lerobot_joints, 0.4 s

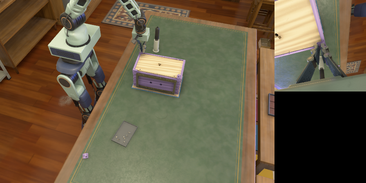R joints 15 31 36 128 -15 24 -63, 388 161 960, 0 21 -98, -100 -5 -1, 7. Torso joints 448. Base. Camera 738 -1001 2000, -20 60 -77, 95 31 -1
{"j1.pos": 15.2, "j2.pos": 30.6, "j3.pos": 35.8, "j4.pos": 127.9, "j5.pos": -14.5, "j6.pos": 23.9, "j7.pos": -63.5, "grip.pos": 5, "t1.pos": 447.9, "forward.pos": 0.0, "left.pos": 0.0, "turn_left.pos": 0.0}

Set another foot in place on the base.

{"j1.pos": 14.6, "j2.pos": 31.6, "j3.pos": 35.1, "j4.pos": 127.8, "j5.pos": -15.3, "j6.pos": 23.1, "j7.pos": -63.5, "grip.pos": 0, "t1.pos": 447.9, "forward.pos": -0.1, "left.pos": 0.2, "turn_left.pos": 0.0}
